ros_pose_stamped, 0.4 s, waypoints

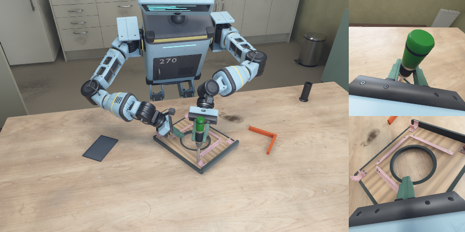R 532 -67 36, 7 72 -69, 100 -9 1, 0. L 715 -35 167, 76 -36 -55, -43 -90 0, 31. Base. Camera 1480 -265 876, -79 14 -60, 18 98 -1
right_pose: {position: {x: 0.5322, y: -0.0673, z: 0.0356}, orientation: {x: -0.678, y: -0.620, z: -0.294, w: 0.263}}
right_gripper: {position: 0.0000}
left_pose: {position: {x: 0.7154, y: -0.0348, z: 0.1672}, orientation: {x: 0.858, y: -0.193, z: 0.465, w: 0.104}}
left_gripper: {position: 0.0308}
base: {forward: 0.0000, left: 0.0000, turn_left: 0.000}

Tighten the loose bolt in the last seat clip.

right_pose: {position: {x: 0.5309, y: -0.0678, z: 0.0306}, orientation: {x: -0.680, y: -0.621, z: -0.289, w: 0.262}}
left_pose: {position: {x: 0.7078, y: -0.0282, z: 0.1719}, orientation: {x: 0.858, y: -0.193, z: 0.465, w: 0.104}}
left_gripper: {position: 0.0000}
base: {forward: -0.0001, left: -0.0001, turn_left: 0.000}
